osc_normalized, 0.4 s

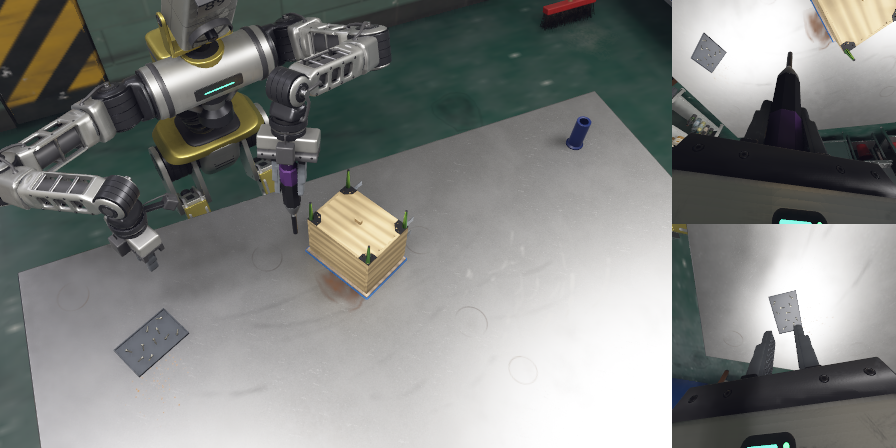R 399 -311 1054, 0 0 -100, 96 27 0, 26. L 474 -15 1173, 24 -19 -95, 62 79 0, 34. Base. Camera 1176 -326 2148, -49 29 -82, 52 85 -1

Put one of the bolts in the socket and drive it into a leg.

[0.000, 0.000, 0.000, 0.000, 0.000, 0.000, 0.52, -0.037, 0.001, -0.197, 0.000, 0.000, 0.000, 0.57, 0.000, 0.000, 0.000]
